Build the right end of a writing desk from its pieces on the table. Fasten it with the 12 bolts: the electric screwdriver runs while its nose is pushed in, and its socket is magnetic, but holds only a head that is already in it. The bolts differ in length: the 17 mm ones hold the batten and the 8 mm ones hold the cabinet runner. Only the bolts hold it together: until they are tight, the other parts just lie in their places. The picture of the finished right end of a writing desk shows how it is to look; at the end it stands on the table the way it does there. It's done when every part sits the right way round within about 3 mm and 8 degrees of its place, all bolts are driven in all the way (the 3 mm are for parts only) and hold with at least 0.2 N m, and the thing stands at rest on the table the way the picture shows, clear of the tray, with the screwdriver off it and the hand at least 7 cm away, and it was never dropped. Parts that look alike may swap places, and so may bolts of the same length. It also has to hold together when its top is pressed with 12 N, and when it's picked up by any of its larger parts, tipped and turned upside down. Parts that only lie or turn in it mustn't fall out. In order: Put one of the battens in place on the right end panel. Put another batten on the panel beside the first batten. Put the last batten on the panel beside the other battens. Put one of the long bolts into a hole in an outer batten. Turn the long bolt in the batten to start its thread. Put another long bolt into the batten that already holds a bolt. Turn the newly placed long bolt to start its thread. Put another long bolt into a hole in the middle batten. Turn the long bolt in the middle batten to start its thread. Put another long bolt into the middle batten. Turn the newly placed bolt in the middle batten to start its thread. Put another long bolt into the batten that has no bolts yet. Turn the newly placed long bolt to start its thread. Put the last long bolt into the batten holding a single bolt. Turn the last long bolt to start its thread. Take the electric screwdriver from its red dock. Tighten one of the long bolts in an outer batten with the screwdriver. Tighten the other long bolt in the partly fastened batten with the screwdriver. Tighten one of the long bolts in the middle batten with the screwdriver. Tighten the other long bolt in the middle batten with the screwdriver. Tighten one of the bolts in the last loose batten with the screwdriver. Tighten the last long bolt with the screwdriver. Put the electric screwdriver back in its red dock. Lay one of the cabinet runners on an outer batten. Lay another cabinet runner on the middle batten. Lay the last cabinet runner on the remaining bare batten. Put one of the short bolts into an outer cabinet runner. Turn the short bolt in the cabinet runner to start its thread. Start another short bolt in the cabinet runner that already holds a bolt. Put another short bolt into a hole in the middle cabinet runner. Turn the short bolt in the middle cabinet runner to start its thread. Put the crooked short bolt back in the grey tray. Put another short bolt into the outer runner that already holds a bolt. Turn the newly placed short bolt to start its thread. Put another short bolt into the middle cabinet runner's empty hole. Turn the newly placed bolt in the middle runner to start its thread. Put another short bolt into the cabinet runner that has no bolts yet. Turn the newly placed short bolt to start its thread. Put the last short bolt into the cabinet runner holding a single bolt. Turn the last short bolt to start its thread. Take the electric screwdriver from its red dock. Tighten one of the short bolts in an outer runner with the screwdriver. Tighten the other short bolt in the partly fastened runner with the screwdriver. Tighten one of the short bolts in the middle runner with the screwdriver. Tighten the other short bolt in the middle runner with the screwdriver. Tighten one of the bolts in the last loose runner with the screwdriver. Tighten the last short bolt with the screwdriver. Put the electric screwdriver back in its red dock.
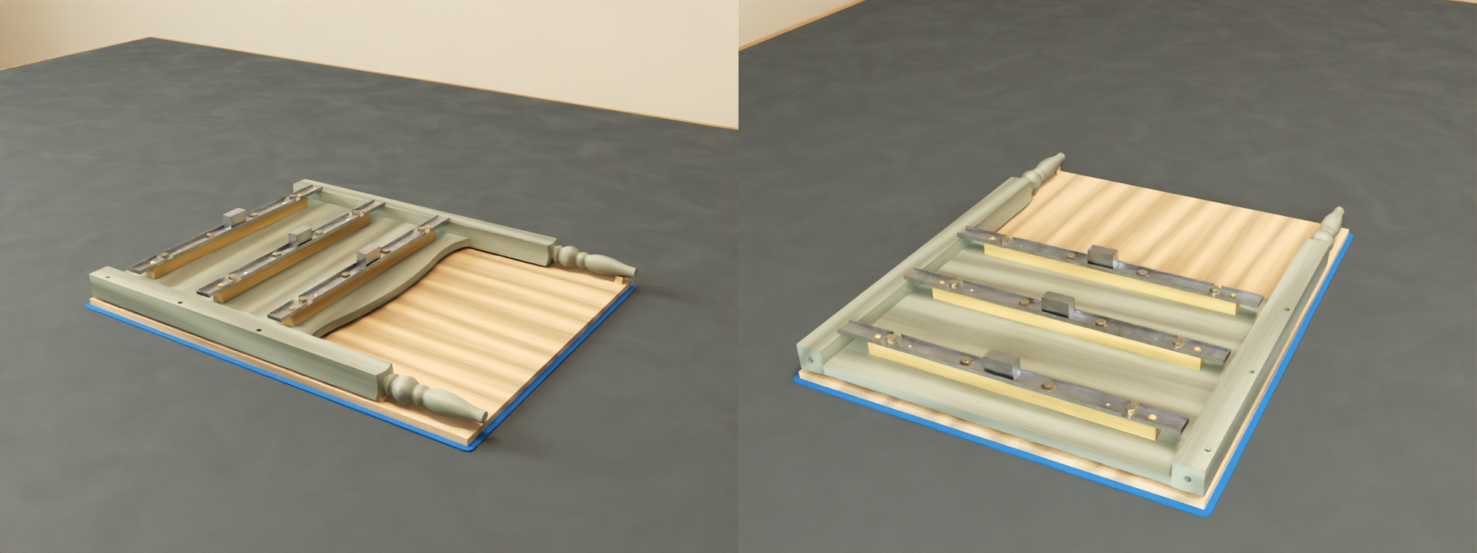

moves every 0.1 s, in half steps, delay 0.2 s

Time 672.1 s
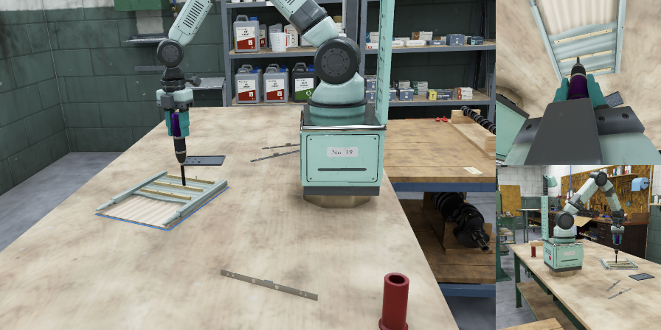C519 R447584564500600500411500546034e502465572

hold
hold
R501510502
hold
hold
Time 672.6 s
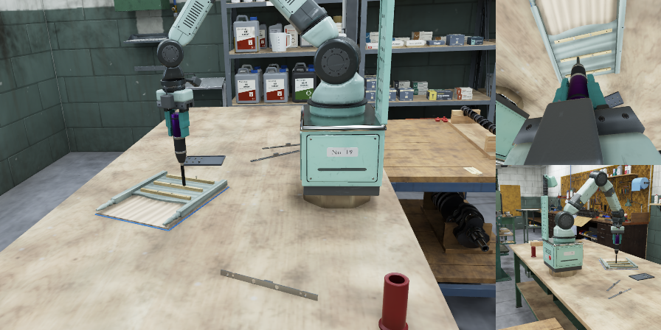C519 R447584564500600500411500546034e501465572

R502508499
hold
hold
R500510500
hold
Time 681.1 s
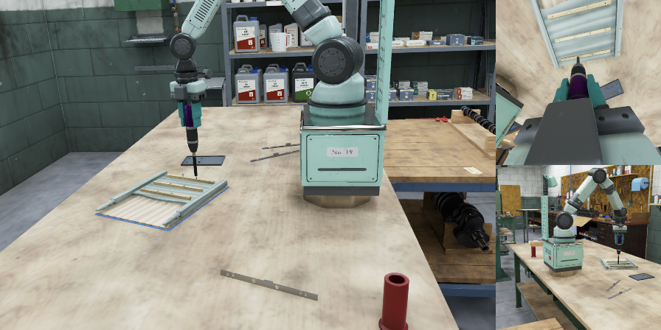C519 R455581579500600500411500546034e509461578

R500498500
hold
hold
hold
hold
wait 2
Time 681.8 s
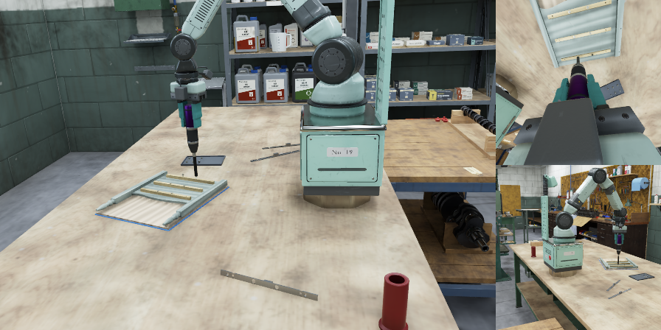C519 R455581579500600500411500546034e509461578

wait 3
R500502500
R500506500
R500510500
hold
hold
R500506500
hold
R502508499
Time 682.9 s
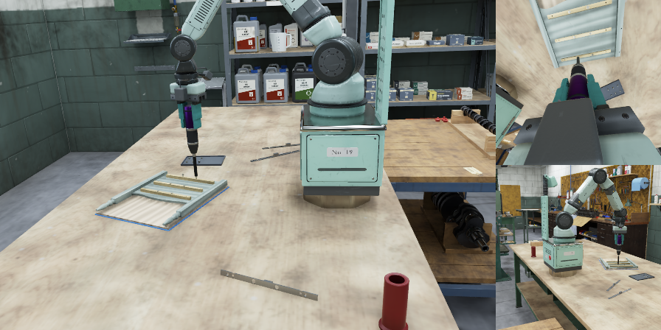C519 R455582579500600500411500546034e508461579

hold
hold
R500506500
R500508500
hold
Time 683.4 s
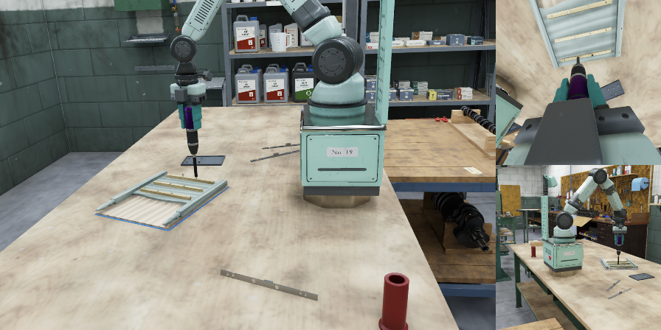C519 R455582579500600500411500546034e508462579

R502506499
R502506499
R502508499
hold
hold
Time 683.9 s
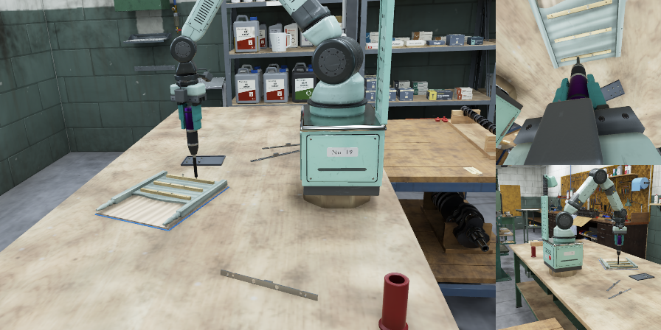C519 R455583579500600500411500546034e507462579

hold
R500508500
hold
hold
hold
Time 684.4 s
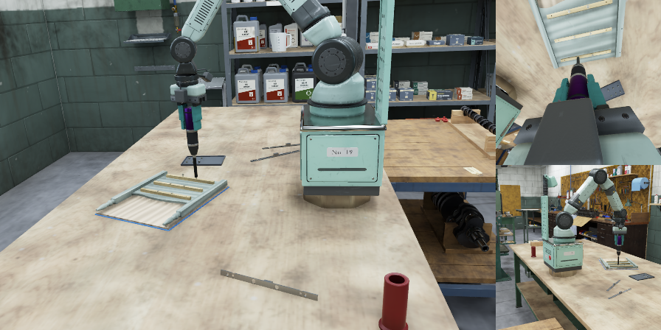C519 R455583579501600500411500546034e507462579

R502508499
hold
hold
hold
hold
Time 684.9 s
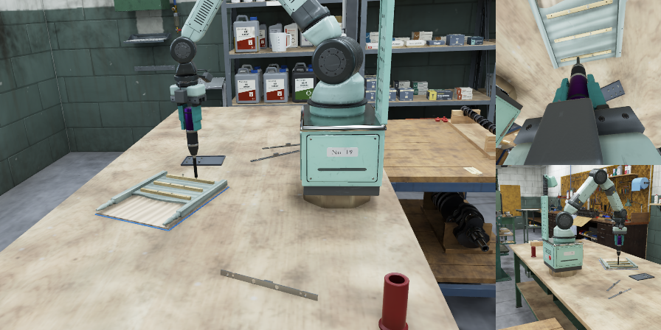C519 R455583579500600500411500546034e507462579

R502508499
hold
hold
hold
R500508500
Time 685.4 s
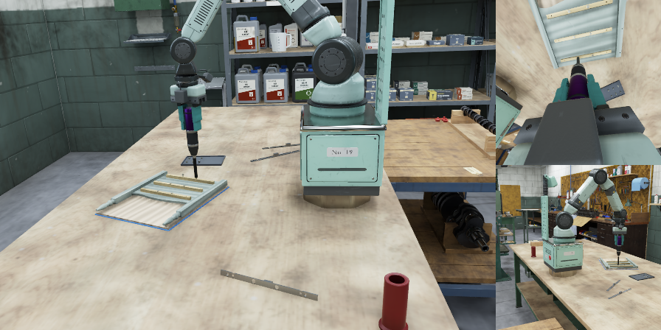C519 R455583579500600500411500546034e507462578

hold
hold
R503508501
hold
R502508499
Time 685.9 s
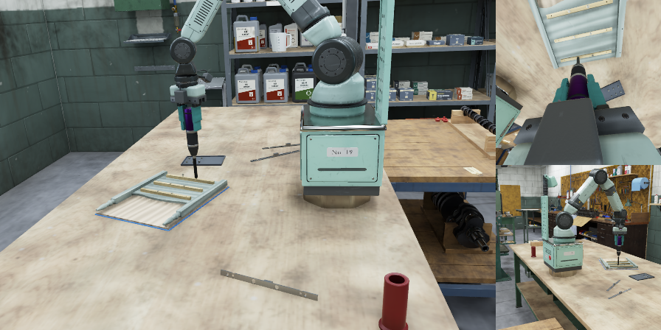C519 R455583579501600500411500546034e507462579

hold
hold
hold
R502508499
hold
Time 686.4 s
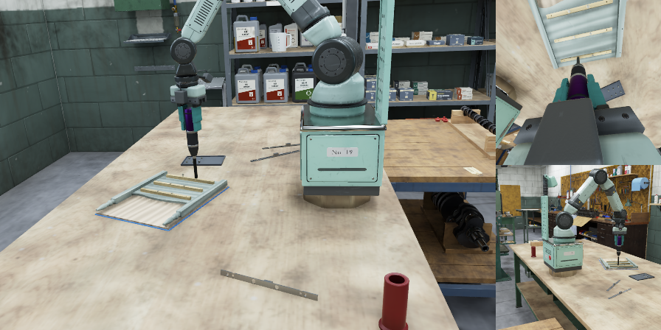C519 R455584579500600500411500546034e507462579

hold
R501508502
hold
hold
R502508499
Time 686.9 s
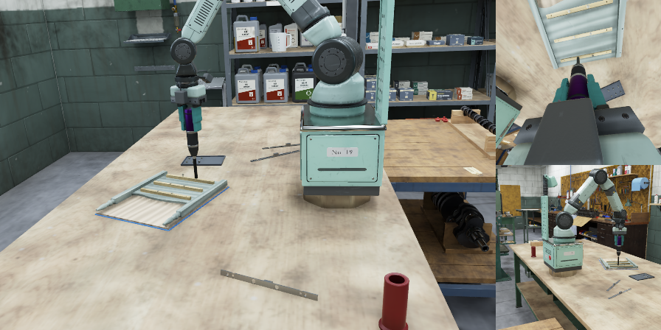C519 R455584579500600500411500546034e507462579

hold
R502508499
hold
hold
hold
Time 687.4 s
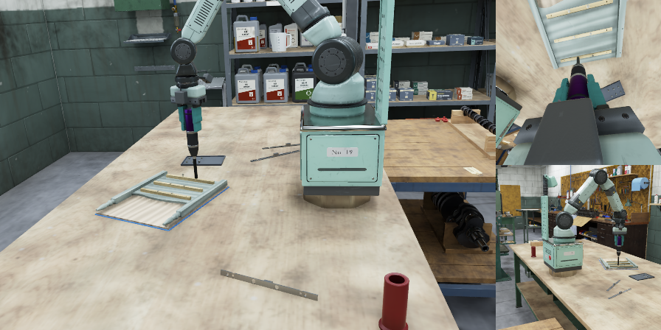C519 R455584579500600500411500546034e507462579

R502510499
hold
R500508500
hold
hold
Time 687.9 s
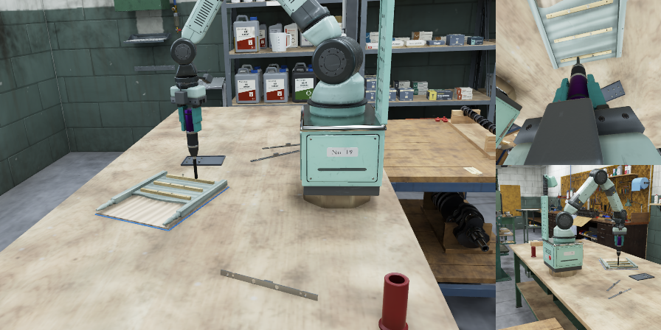C519 R455584579500600501411500546034e506462579

hold
R502508499
hold
hold
hold
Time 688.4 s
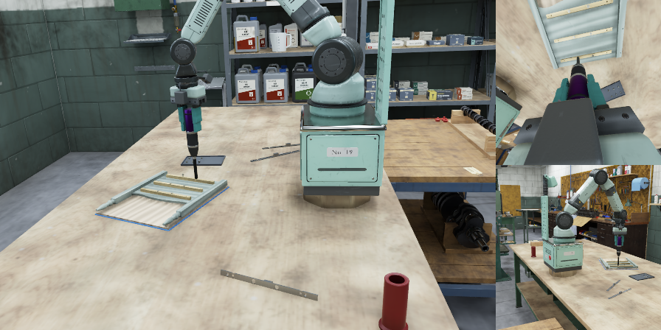C519 R455584579501600501411500546034e506462579

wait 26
R503504501
R503494501
R498480501
R491466504
R479460512
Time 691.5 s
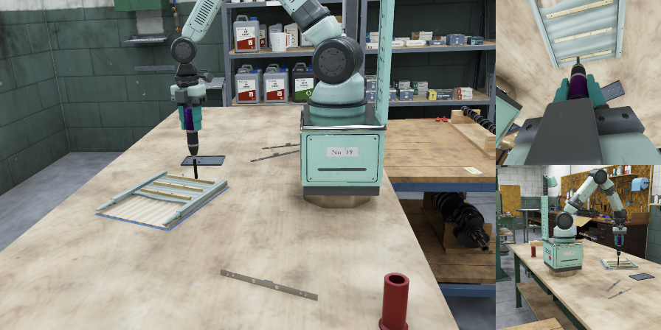C519 R455582579500600500411500546034e508461579

R468476520
R462492523
R465500519
R473502513
R482506509
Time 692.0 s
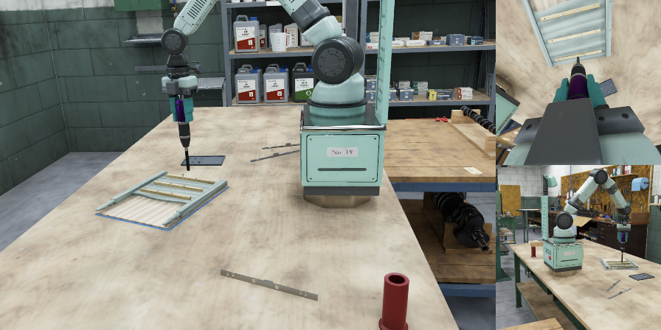C519 R447577583500600500411500546034e506463581

R487506506
R493508504
R496506502
R497504499
R497502499
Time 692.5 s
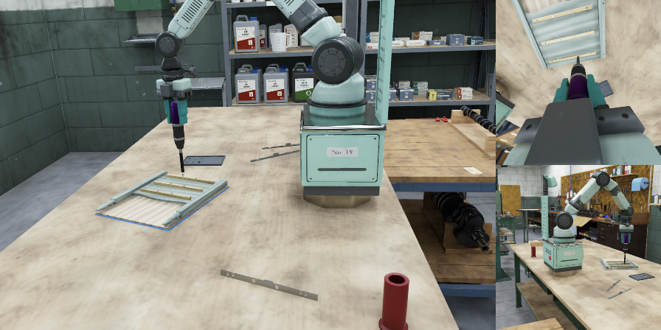C519 R444580585500600500411500546034e503466582

hold
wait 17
R502498499
hold
hold
R501500502
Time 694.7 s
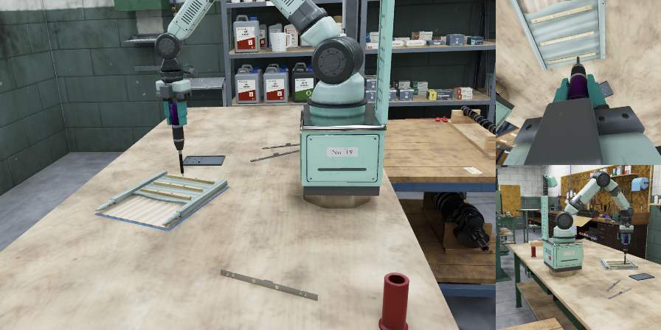C519 R443580584500600500411500546034e503466582

R501502502
R503502501
R502502499
R500502500
R500502500
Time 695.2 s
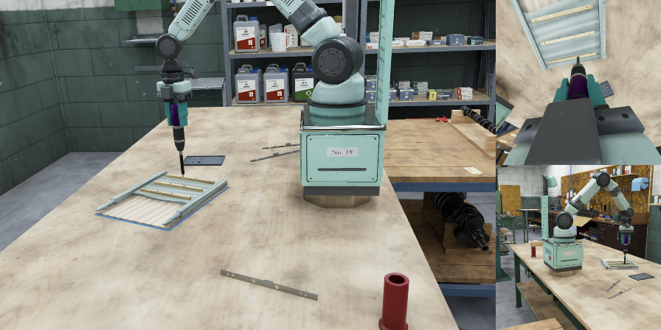C519 R444581585500600500411500546034e503466582

R500498500
hold
hold
hold
hold
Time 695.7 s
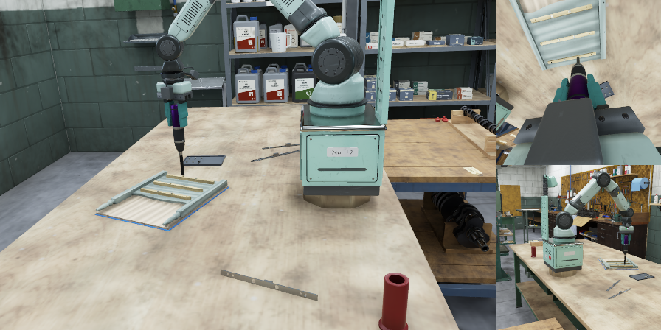C519 R444581585500600500411500546034e503466582

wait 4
R502500499
R502506499
R502510499
R500510500
hold
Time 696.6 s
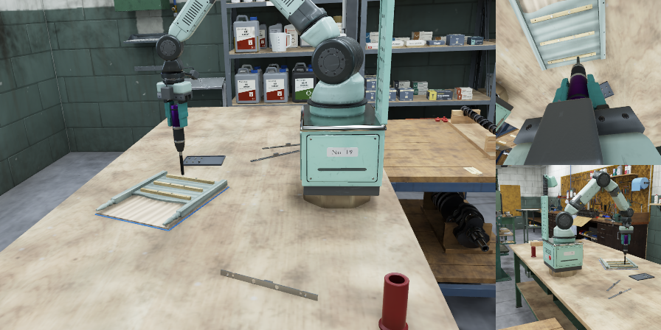C519 R444582585500600500411500546034e503467582

R502508499
hold
R502508499
hold
R502508499
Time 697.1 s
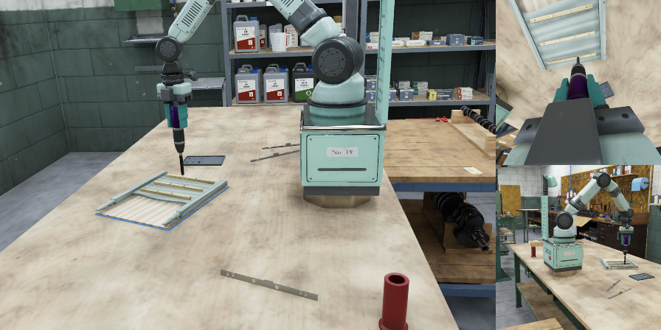C519 R444582585500600500411500546034e502467582

hold
R503510501
hold
hold
R502508499
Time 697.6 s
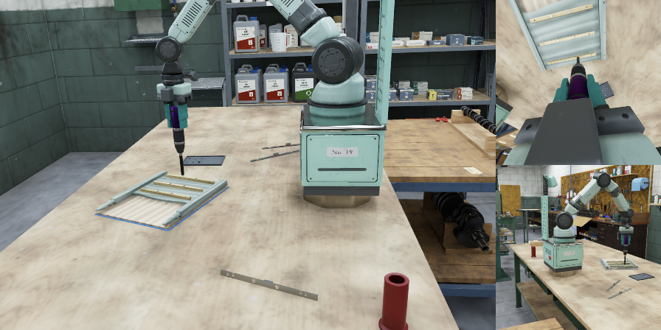C519 R444583585500600500411500546034e502467582

hold
hold
R502508499
R502510499
hold
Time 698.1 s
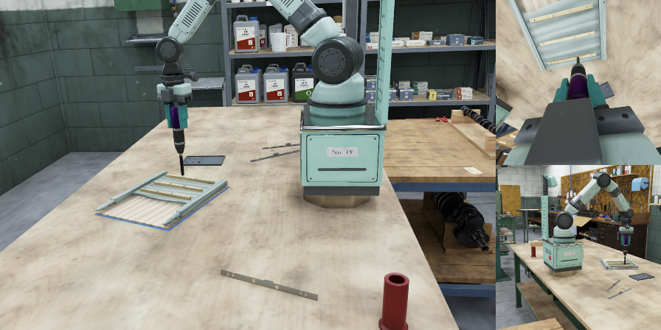C519 R444583585500600500411500546034e502467582

hold
hold
hold
hold
hold
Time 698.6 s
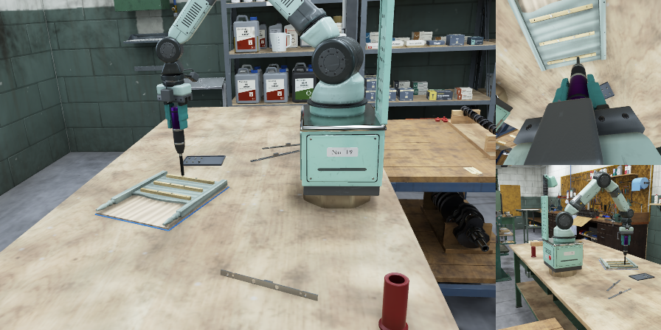C519 R444583585500600500411500546034e502467582

hold
hold
hold
hold
R502510499
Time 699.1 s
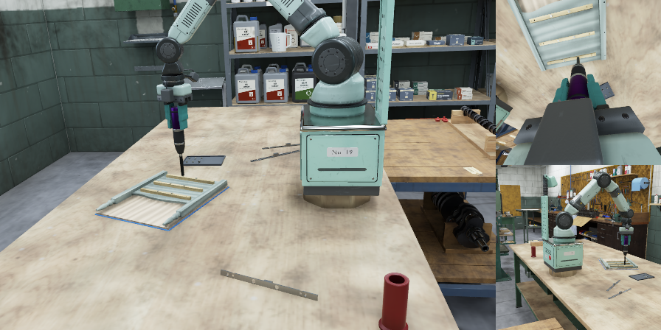C519 R444583585500600500411500546034e502467582

hold
hold
hold
hold
hold
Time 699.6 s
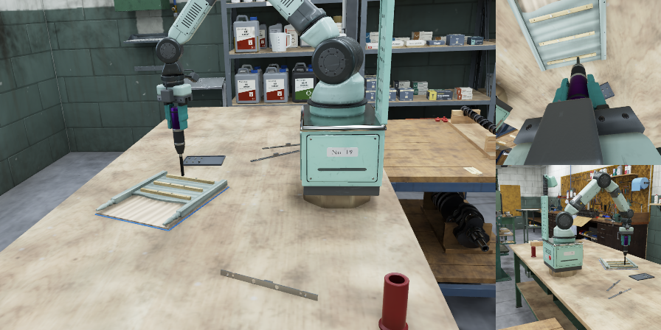C519 R444583585500600500411500546034e502467582

hold
hold
hold
hold
hold
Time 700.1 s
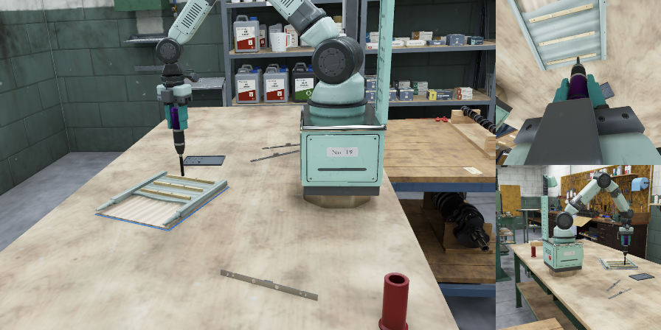C519 R444583585500600500411500546034e502467582

R502510499
hold
hold
R503508501
hold
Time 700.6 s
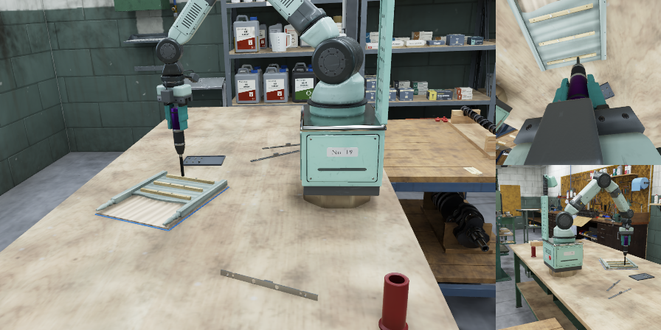C519 R444584585500600500411500546034e502467582

R502508499
hold
R502508499
hold
R502510499
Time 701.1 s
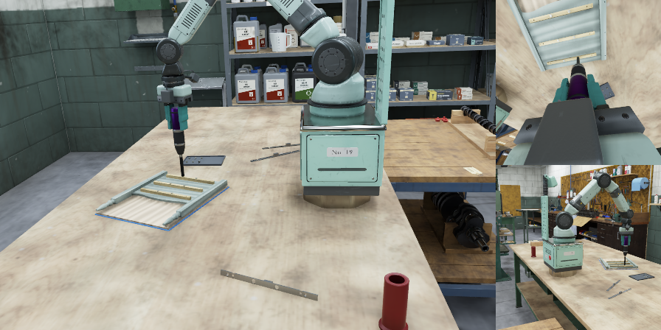C519 R444584585500600500411500546034e502468582

hold
hold
hold
hold
hold
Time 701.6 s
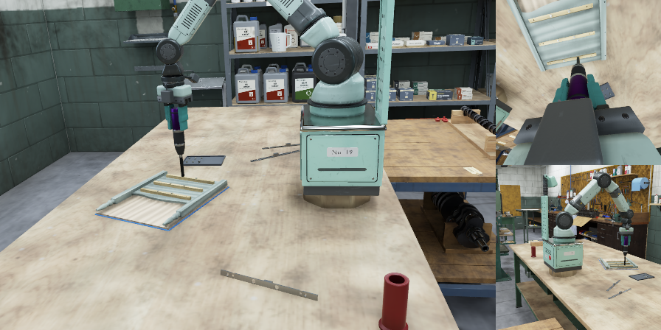C519 R444584585500600500411500546034e501468582

hold
hold
hold
hold
hold
